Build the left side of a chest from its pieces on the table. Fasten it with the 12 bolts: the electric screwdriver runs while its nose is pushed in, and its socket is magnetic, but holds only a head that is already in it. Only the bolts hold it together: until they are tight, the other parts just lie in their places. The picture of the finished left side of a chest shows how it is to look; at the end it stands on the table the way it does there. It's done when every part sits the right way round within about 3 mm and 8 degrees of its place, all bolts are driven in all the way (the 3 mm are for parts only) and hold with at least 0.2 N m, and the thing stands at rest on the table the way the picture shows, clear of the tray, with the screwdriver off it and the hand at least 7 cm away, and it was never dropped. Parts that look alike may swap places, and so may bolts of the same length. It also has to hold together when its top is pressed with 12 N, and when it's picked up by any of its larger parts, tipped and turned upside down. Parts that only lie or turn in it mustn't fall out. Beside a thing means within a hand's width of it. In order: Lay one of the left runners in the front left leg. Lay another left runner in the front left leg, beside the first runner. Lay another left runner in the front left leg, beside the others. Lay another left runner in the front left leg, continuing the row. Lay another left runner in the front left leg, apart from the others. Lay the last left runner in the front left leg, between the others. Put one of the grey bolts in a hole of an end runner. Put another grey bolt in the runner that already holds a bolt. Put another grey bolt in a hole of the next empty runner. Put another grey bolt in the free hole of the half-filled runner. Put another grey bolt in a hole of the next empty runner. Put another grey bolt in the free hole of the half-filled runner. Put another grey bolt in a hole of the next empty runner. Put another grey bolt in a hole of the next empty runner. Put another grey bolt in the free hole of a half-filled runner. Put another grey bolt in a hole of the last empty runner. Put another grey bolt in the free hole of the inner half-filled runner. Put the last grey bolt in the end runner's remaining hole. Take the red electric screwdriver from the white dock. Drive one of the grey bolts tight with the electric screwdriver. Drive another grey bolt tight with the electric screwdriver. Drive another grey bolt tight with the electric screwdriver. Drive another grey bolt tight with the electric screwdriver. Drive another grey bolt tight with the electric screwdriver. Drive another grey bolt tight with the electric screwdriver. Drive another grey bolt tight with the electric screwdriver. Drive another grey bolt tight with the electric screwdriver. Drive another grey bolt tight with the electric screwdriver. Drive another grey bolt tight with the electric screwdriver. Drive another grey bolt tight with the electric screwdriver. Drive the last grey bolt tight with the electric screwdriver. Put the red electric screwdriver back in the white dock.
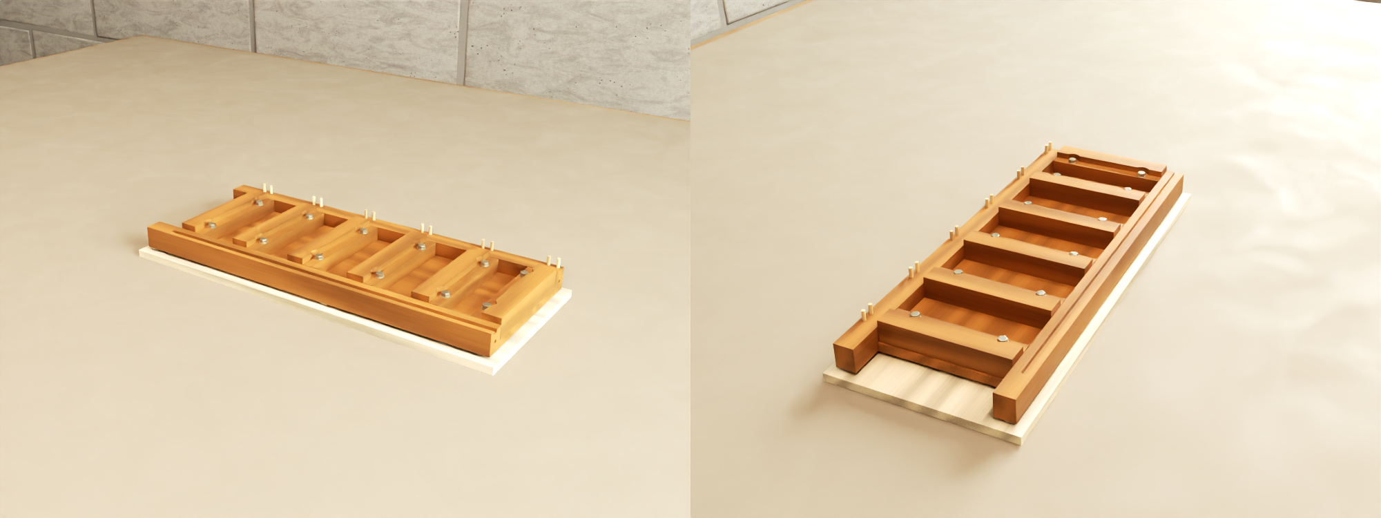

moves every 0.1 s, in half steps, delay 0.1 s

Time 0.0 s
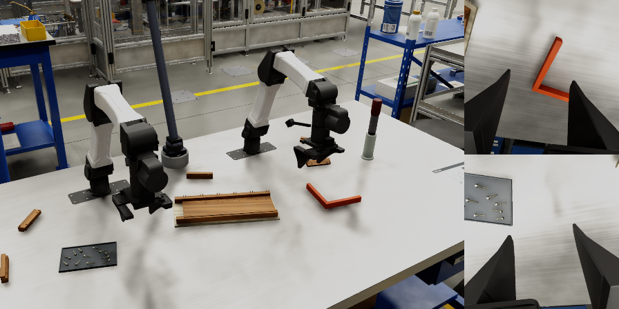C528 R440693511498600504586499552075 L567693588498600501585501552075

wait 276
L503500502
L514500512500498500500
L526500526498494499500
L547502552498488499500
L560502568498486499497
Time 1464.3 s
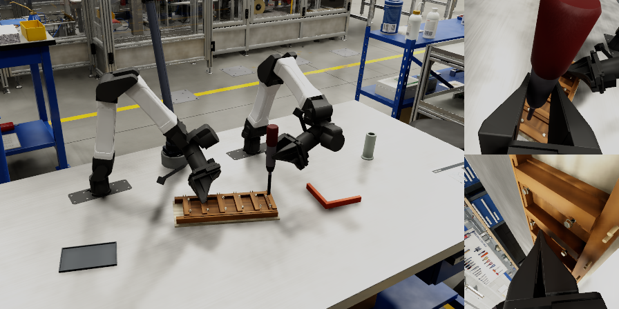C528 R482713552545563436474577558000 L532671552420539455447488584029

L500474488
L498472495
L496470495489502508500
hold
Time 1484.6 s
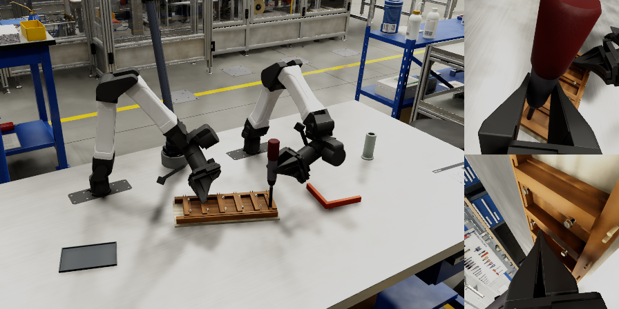C528 R482713552545563436474577558000 L533680551420539456448489585029

L500502500498500499500
L497488498495500502500
L497472498490500506500
L495458497485500510500
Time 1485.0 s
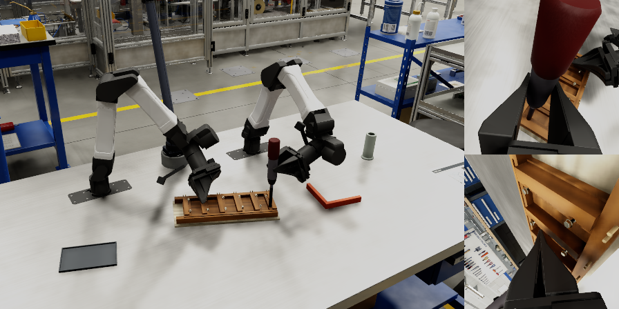C528 R482713552545563436474577558000 L534680551420539455447488584029

L494444499481502513500
L494432499478502515500
L494418499476502518500
L495406497474500522500
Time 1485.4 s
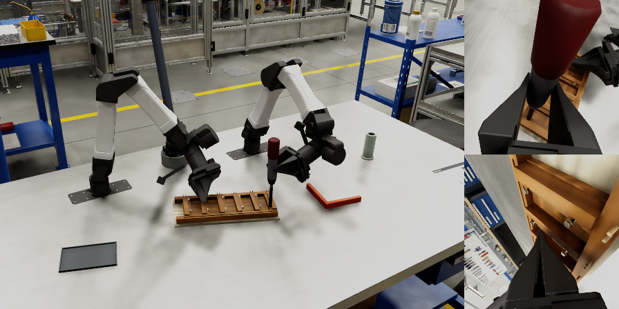C528 R482713552545563436474577558000 L533679551420538455447490584029

L493396496473500524500
L497402498476500518500
L496418500
L497434501488502509500
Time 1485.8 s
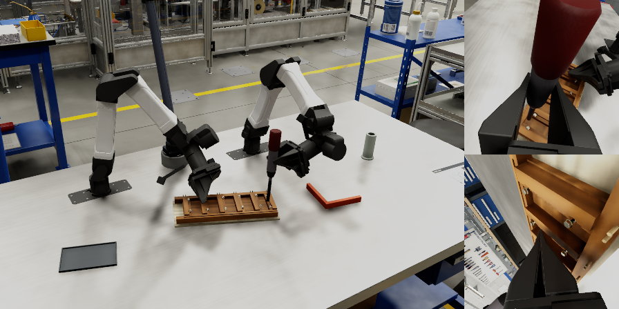C528 R482713552545563436474577558000 L533671550418530452448492585029

L495442502490502506500
L495448502492502502500
L497458501495500502500
L489464499496502500500
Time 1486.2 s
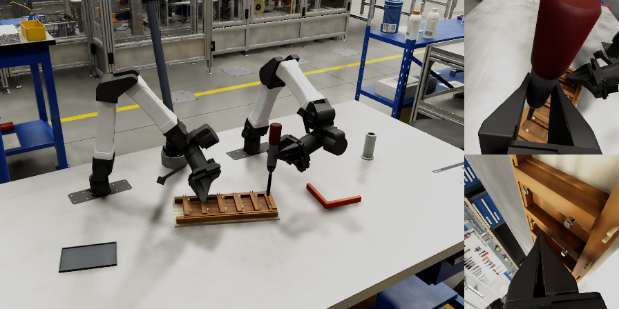C528 R482713552545563436474577558000 L533668551418533453448490585029

L479468497495504497500
L464470495494506499500
L456470493491508504500
L462472495
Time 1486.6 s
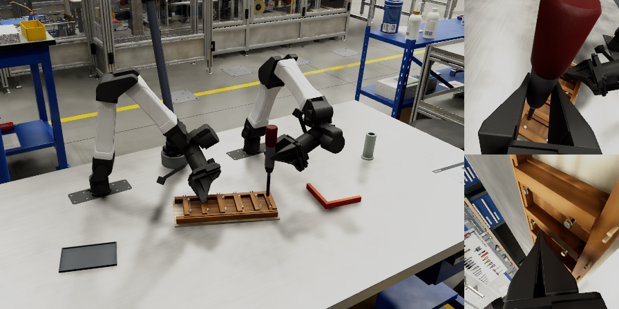C528 R482713552545563436474577558000 L529670550418539457450489586029

L474472497487504507500
L485472498
L492468498
hold
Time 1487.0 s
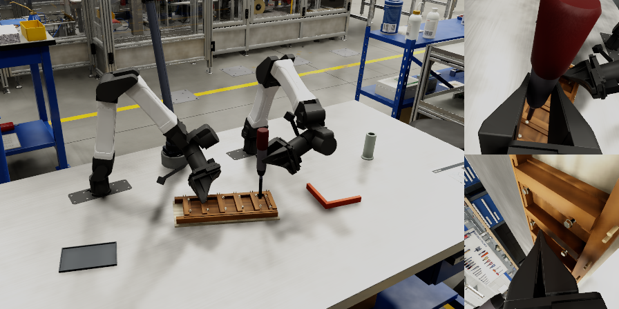C528 R482713552545563436474577558000 L525672550418539459452489587029

L497462498
hold
hold
hold
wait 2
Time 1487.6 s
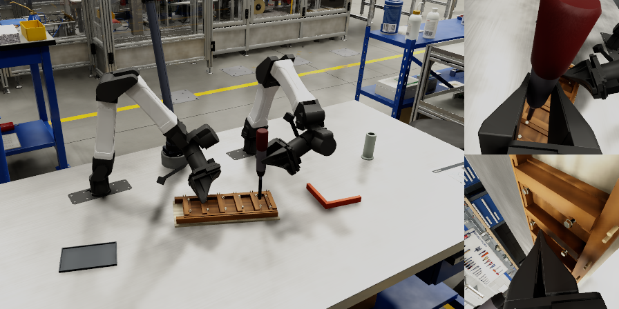C528 R482713552545563436474577558000 L525672550418539459452489587029

hold
hold
hold
hold
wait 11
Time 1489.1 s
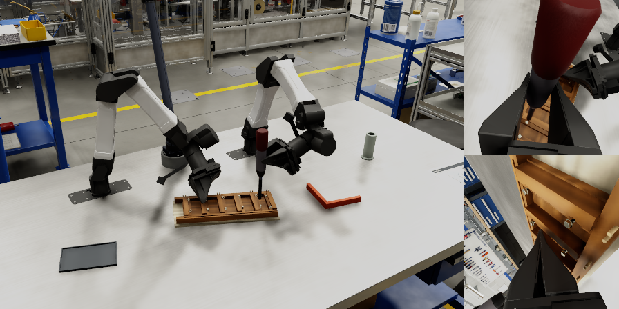C528 R482713552545563436474577558000 L525672550418539459452489587029

hold
hold
hold
hold
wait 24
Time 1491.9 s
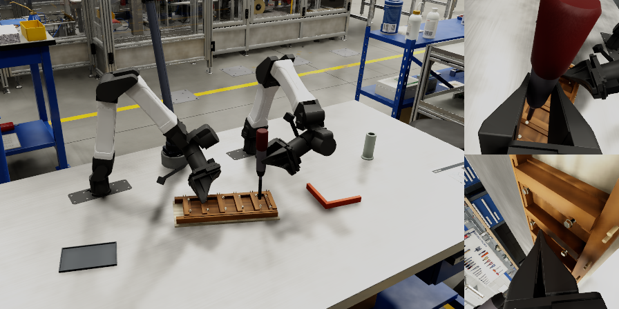C528 R482713552545563436474577558000 L525672550418539459452489587029

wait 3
L498468499
L501474498488500509500
L501478498490502510500
L503480495
L506484494
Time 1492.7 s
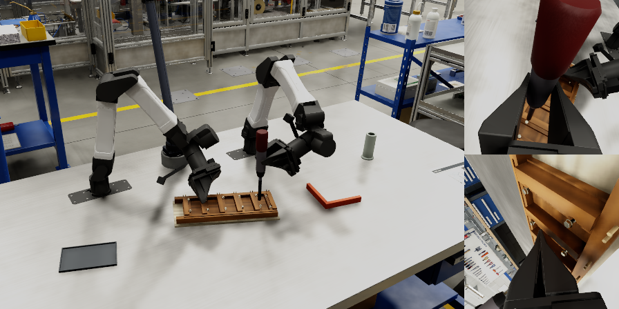C528 R482713552545563436474577558000 L525674550417539460452488587029

L505484496
L503484495
L500484496489500508500
L502482497
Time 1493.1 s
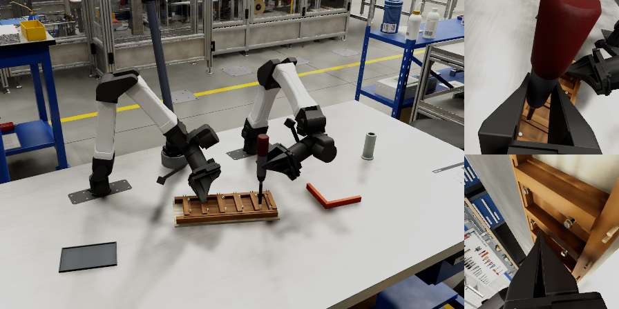C528 R482713552545563436474577558000 L526677550417539460452488587029

L505480496
L504478497
L506478497
L506478497492500507500
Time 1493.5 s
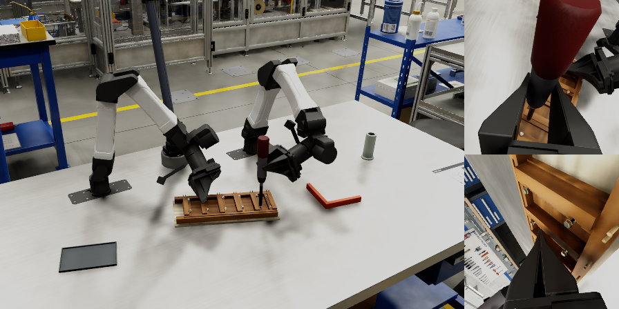C528 R482713552545563436474577558000 L526678550417539460452489587029

L506474497
L508474498
L510474499
L510474499
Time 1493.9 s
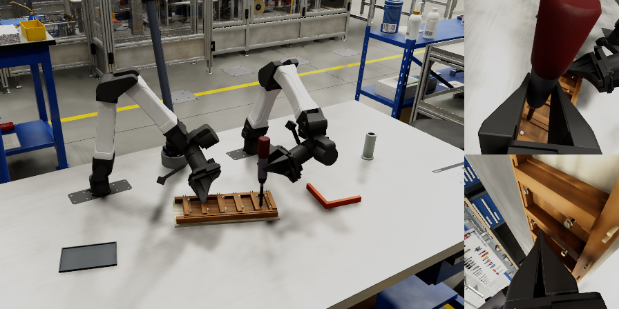C528 R482713552545563436474577558000 L527678550417539460453488587029

L510474499
L504472500
L502474501
L497474501494498503500
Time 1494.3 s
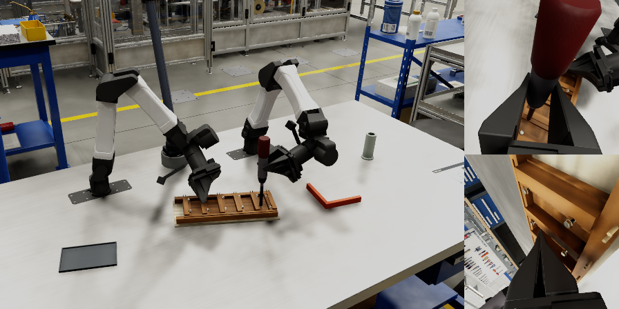C528 R482713552545563436474577558000 L527678550417538460453489588029

L496474500
L497474498
L494474499
L492474498
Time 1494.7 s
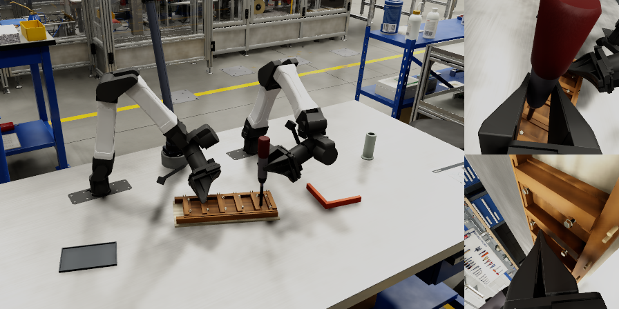C528 R482713552545563436474577558000 L526678550417539460452489587029

L489476499
L489478499
L490480497494500503500
L489482496495502502500
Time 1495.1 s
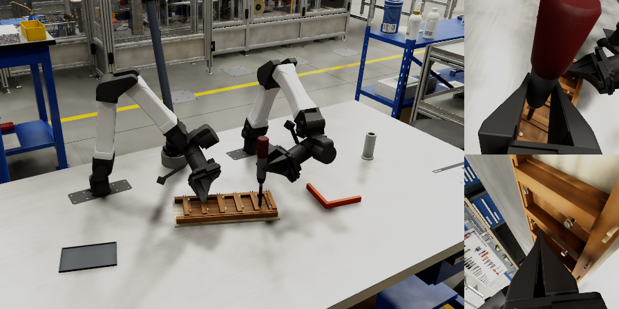C528 R482713552545563436474577558000 L525678550418539459452489587029

L488484498495502502500
L488484498
L488486498
hold
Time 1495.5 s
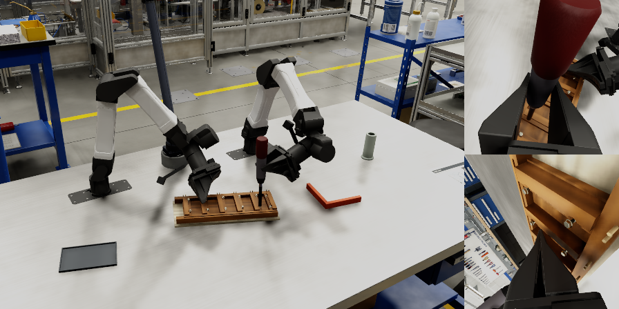C528 R482713552545563436474577558000 L525679549418540459451489586029

hold
hold
hold
hold
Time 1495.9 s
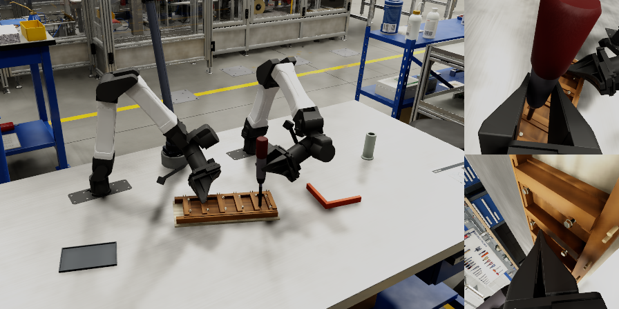C528 R482713552545563436474577558000 L525679549418540459451489586029

hold
hold
hold
hold
